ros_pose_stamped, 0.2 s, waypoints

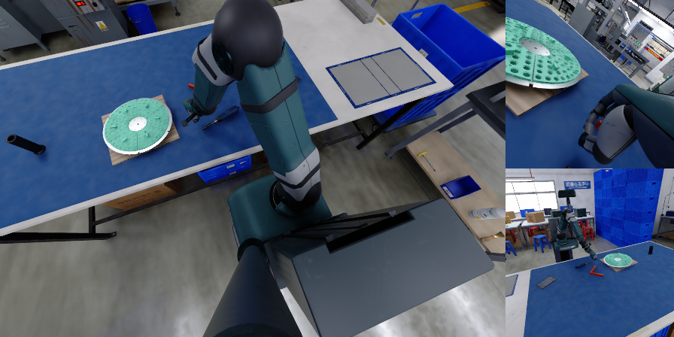R 544 251 46, 8 16 -98, 95 28 12, 0, tips 19 41 106, 19 53 107, 6 45 63. Base. Camera -7 155 676, 34 -12 -93, -33 -95 0
pose: {position: {x: 0.5440, y: 0.2511, z: 0.0457}, orientation: {x: -0.592, y: -0.801, z: -0.087, w: 0.017}}
gripper: {position: 0.0000}
thumb: {thumb_x: 0.0186, thumb_y: 0.0406, thumb_z: 0.1056}
index: {index_x: 0.0191, index_y: 0.0533, index_z: 0.1071}
middle: {middle_x: 0.0063, middle_y: 0.0446, middle_z: 0.0628}
base: {forward: 0.0000, left: 0.0000, turn_left: 0.000}

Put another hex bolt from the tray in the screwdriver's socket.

pose: {position: {x: 0.5399, y: 0.2580, z: 0.0225}, orientation: {x: -0.590, y: -0.802, z: -0.089, w: 0.020}}
thumb: {thumb_x: 0.0182, thumb_y: 0.0428, thumb_z: 0.1038}
index: {index_x: 0.0197, index_y: 0.0504, index_z: 0.1052}
middle: {middle_x: 0.0063, middle_y: 0.0447, middle_z: 0.0628}
